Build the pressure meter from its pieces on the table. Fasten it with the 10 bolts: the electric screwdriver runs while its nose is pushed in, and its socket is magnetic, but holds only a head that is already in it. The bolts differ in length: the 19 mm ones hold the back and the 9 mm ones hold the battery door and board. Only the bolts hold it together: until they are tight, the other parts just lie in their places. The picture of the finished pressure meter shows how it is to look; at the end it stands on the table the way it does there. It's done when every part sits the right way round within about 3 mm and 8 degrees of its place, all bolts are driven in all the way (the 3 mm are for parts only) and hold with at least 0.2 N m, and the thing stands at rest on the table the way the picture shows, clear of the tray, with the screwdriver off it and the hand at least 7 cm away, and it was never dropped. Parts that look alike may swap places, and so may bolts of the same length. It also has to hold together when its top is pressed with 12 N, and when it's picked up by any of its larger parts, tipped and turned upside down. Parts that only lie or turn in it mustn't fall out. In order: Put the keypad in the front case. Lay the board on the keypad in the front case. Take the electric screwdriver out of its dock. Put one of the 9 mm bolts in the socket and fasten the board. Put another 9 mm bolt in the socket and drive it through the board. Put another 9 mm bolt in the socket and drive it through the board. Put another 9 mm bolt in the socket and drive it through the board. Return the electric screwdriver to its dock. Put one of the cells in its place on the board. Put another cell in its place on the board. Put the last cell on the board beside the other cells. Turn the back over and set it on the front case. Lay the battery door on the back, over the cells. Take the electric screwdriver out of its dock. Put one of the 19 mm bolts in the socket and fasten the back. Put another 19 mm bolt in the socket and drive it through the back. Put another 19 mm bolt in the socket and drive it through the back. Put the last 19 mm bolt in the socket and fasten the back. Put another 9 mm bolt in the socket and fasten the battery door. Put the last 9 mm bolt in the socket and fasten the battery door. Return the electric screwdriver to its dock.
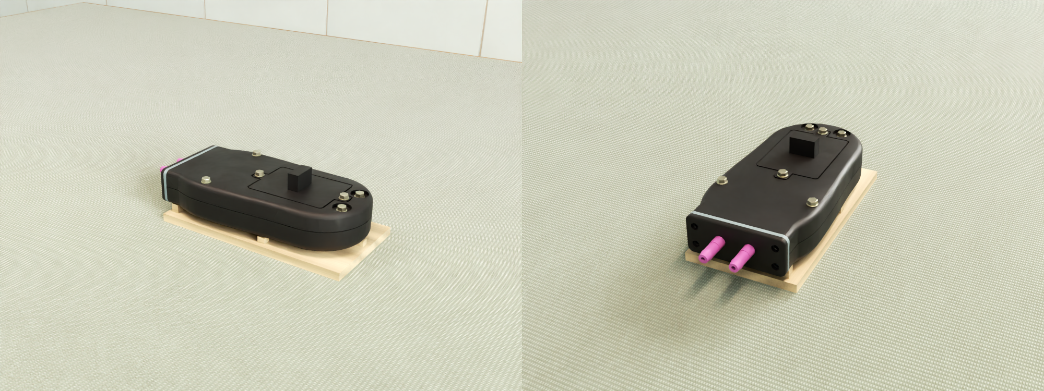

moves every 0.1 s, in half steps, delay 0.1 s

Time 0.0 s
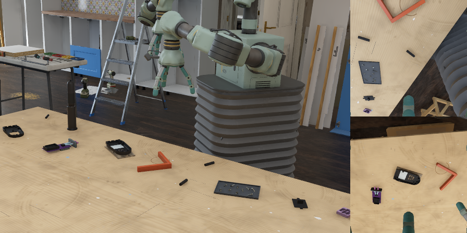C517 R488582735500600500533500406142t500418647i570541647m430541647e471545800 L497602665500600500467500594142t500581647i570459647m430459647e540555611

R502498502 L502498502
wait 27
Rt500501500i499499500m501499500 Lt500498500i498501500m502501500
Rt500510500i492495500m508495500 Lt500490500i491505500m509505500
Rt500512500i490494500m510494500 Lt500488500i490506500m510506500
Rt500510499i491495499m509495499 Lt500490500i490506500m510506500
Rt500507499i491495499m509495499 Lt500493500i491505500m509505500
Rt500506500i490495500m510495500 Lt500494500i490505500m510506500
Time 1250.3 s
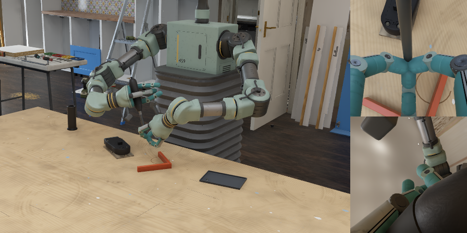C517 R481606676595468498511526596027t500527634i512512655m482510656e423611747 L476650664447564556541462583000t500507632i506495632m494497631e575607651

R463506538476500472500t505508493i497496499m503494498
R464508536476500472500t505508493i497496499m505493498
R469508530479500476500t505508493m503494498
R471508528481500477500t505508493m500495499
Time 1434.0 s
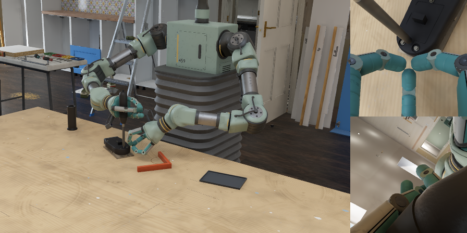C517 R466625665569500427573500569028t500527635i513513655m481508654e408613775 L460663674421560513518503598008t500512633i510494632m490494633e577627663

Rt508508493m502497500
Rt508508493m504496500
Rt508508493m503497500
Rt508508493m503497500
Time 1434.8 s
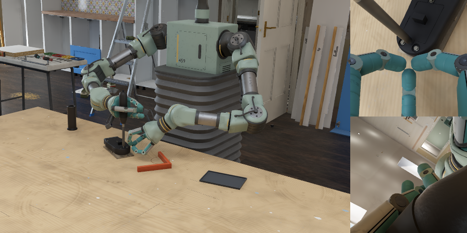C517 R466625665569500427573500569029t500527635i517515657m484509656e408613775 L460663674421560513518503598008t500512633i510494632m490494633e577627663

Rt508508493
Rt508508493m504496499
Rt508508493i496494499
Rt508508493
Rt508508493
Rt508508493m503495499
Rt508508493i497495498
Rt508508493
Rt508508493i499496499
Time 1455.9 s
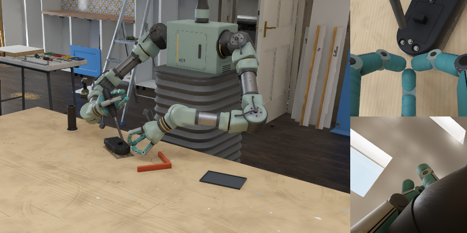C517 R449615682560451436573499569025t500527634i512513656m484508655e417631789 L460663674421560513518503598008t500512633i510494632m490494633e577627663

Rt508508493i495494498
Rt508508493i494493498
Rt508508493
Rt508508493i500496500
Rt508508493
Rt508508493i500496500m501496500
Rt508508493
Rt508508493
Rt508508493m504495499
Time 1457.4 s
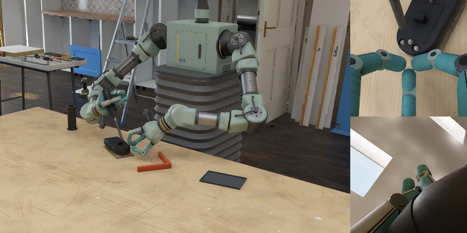C517 R449615682560451436573499569024t500527635i512512656m485508656e417631789 L460663674421560513518503598008t500512633i510494632m490494633e577627663

Rt508508493m500495499
Rt508508493m504493498
Rt508508493i501496498m503494498
Rt508508493i500496498m499496499
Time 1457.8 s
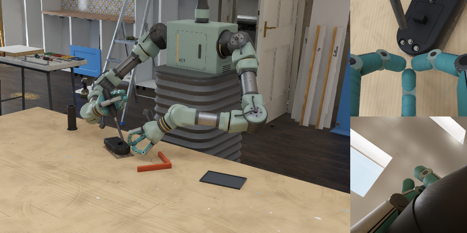C517 R449615682560451436573499569021t500527635i509510653m487507655e417631789 L460663674421560513518503598008t500512633i510494632m490494633e577627663

Rt508508493i501497499
Rt508508493i504498501m497497500
Rt508508493i504499501m498496500
Rt508508493i504499501
Rt508508493i503499501
Rt508508493m498497500
Rt508508493i501498501
Rt508508493i501498501
Rt508508493
Rt508508493
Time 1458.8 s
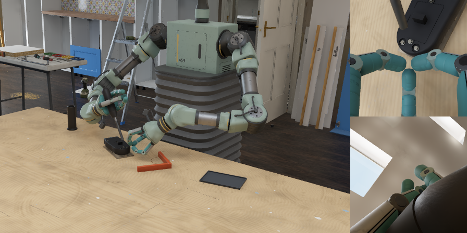C517 R449615682560451436573499569025t500527635i512512655m484508656e417631789 L460663674421560513518503598008t500512633i510494632m490494633e577627663

Rt508508493i499497500m499497500
Rt508508493
Rt508508493m499497500
Rt508508493i501498501
Rt508508493
Rt508508493
Rt508508493i501497500
Rt508508493i499496500m501497499
Rt508508493i498495499
Rt508508493
Rt508508493i500496500m500497500 Lt500501499i501499500m499499500
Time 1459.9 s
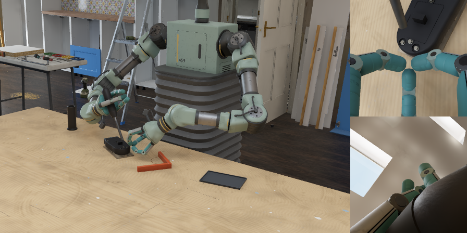C517 R449615682560451436573499569026t500527635i514514656m485508655e417631789 L460663674421560513518503598008t500512633i510494632m490494633e577627663

R500484502t508508493i499495499m501496500 L504486501t500503499i503499500m497498500
R500466502t508508493i497494499m500496500 L508472498t500501500i501499500m498499500
R500438502t508508493 L516448497t500507500i507496500m493496500
R498414502t508508493i498495499m500497500 L522426498t500502500i502499500m498499500
R489402516503500504500t508508493i499496499 L528404497t500509500i508496500m492495500
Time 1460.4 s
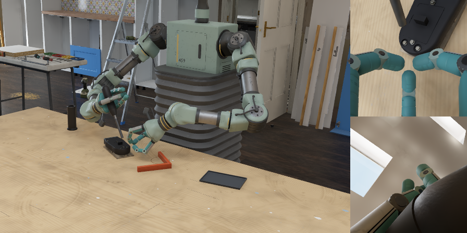C517 R449611682560451436573499569026t500527635i513513656m485508656e415628790 L461659673421560513518503598018t500517632i515491632m485492632e578625661

R472404536505502507500t508508493m499497500 L532390496t500505500i504498500m496497500
R451428563510502510500t508508493i500496499 L534380495t500509501i508495500m492495500
R433456583515504513500t508508493m502495499 L536378495i504497501m496497501
R421480597517504515500t508508493i499496499m502494499 L536384497t500507501i507496500m493496500
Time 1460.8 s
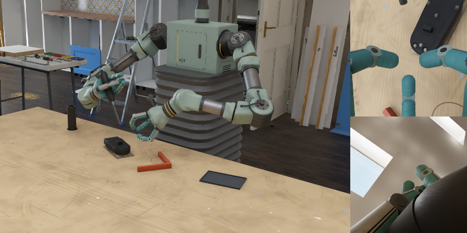C517 R443597689561456434573499568026t500527635i512512655m482510657e408620798 L466640672421560512518503598035t500526633i522487633m478487633e582616656

R416490604518504517500t508508493i499495499e458416608 L534396497t500504502i503499502m497499502
R417494606518504517500t508508493i498495499m500495499 L528416497t500505500i506496502m494497502
R417496608518502517500t508508493 L524436497t500507506i512493512m488493512
R417500608520502517500t508508493 L516456497t500511510
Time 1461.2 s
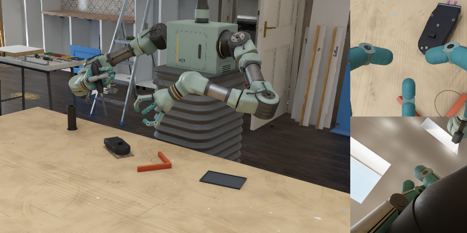C517 R430597704562468429575499566023t500527635i510510654m484509656e402607816 L471627671421560513518503598052t500533636i530483638m470483638e584608652

R417502608520502519500t508508493i500497500m502495498 Lt500509510
R417504606520504519500t508508493m502495498 L506488501t500505505
R415502606518504519500t508508493i501498500 L504496501t500503502
R413500605518504519500t508508493i502498501m502495498 Lt500500499
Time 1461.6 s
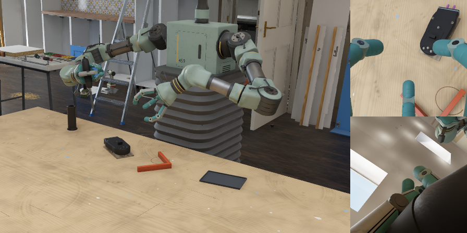C517 R418598718563479425576499565021t500527635i510510654m487507654e402595830 L472624671421560513518503598069t500542646i537479645m463478645e585606651

R413498605520502519500t508508493 Lt500501500
R418498600520502517500t508508493i503499501
R424498592517502515500t508508493i502498500m499497500
R439498575513502514500t508508493i502498500
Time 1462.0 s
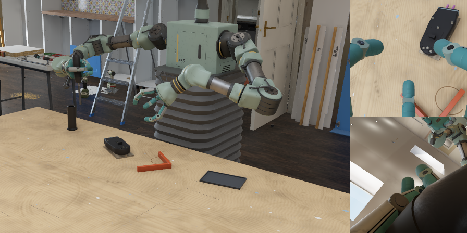C517 R404599734563492423578499563022t500527635i514513656m490505653e403585839 L472624671421560513518503598070t500543646i537479645m463478645e585606651

R455498560510502510500t508508493m498497501
R473496538t508508493i500497500m498497501
R488496521505500505500t508508493
Rt508508493m498498501
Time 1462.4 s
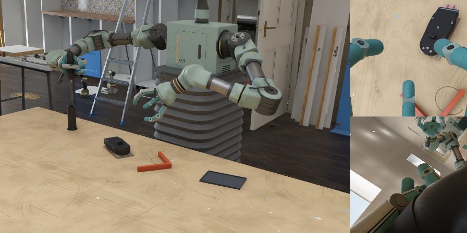C517 R397600743562499422578500562025t500527635i515513656m487506654e404582842 L472624671421560513518503598070t500543646i537479645m463478645e585606651

Rt508508493i499496499m496498501
R502496502t508508493m497498500
Rt508508493i498496499
Rt508508493m498497500
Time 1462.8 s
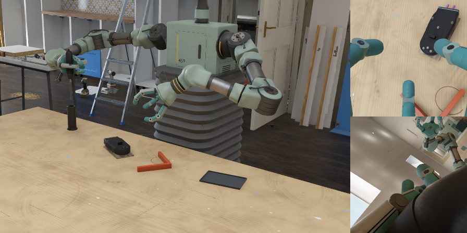C517 R396600744562500422578500562026t500527635i513512655m484508656e404582842 L472624671421560513518503598070t500543646i537479645m463478645e585606651

Rt508508493m499497500
R504504501t508508493
R504522501t508508493
R504544501t508508493i500497500m501496499
R502566502t508508493
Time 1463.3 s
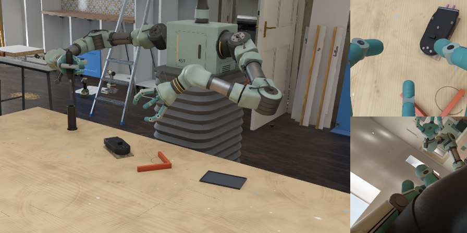C517 R396602744562500422578500562026t500527635i513512655m483508656e404583842 L472624671421560513518503598070t500543646i537479645m463478645e585606651

R502580502t508508493m501496499
R502588502t508508493e495540474
R504586501t508508493
R506580501t508508493m500497500
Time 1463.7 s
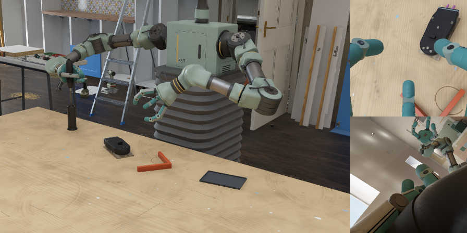C517 R396614744562500422578500562025t500527635i513512655m485507655e404589839 L472624671421560513518503598070t500543646i537479645m463478645e585606651

R506566501t508508493
R506554501t508508493
R504542499t508508493
R504534499t508508493
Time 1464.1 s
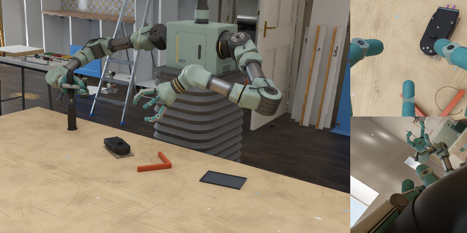C517 R397625744562500422578500562026t500527635i513512655m484508656e404594836 L472624671421560513518503598070t500543646i537479645m463478645e585606651

R502530500t508508493i499497500
R502528500t508508493
R504528499t508508493
R504528499t508508493
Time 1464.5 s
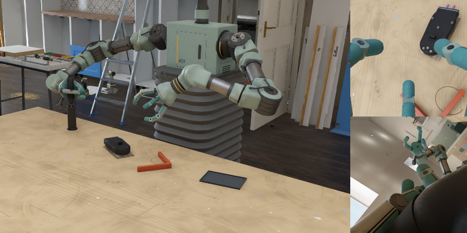C517 R396631744562500422578500562027t500527635i514514656m484508656e404597834 L472624671421560513518503598070t500543646i537479645m463478645e585606651

R506522499t508508493i497495499
R504514499t508508493i496495498
Rt508508493i496494498
Rt508508493i499496499m501497499
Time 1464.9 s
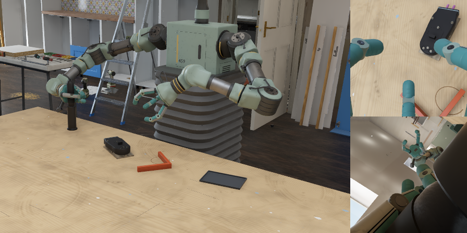C517 R397634744562500422578500562025t500527635i511512655m484508656e404599833 L472624671421560513518503598070t500543646i537479645m463478645e585606651

Rt508508493i501497500
Rt508508493
Rt508508493i502497500
Rt508508493m500497500
R502496502500500500500t500504498i502501501m499500501
Rt500487510i511506502m490506502
Rt500457519i530514501m473515501
